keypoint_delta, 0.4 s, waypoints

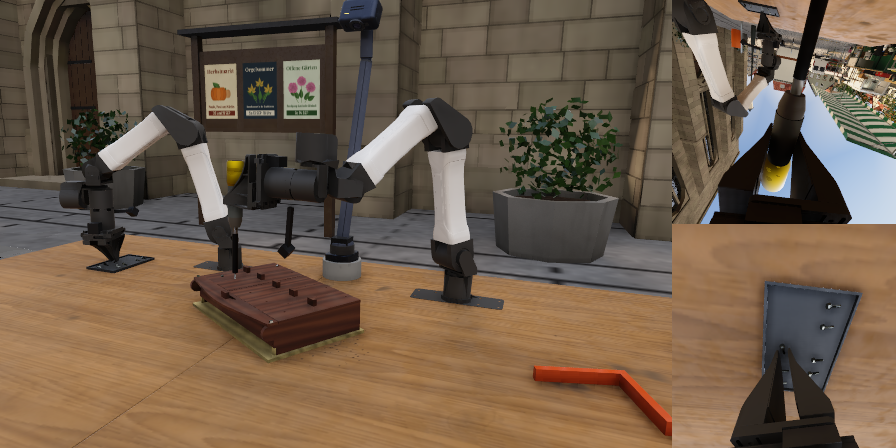R -607 349 1287, -1 100 0, 100 1 -6, 11. L -199 137 934, -90 -3 44, -44 -3 -90, 29. Camera 368, 0 19 98, 100 -1 0

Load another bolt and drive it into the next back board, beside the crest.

R499504498501500501501500501 L500500500502500504498500496
